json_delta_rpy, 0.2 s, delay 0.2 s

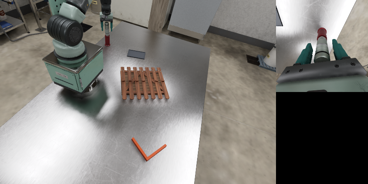R -76 481 147, 0 1 -100, -89 -46 -1, 60. Camera 527 -560 773, -16 64 -75, 92 37 12

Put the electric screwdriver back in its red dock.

{"arm": {"position": {"x": -0.2, "y": -0.2, "z": 35.7}}}
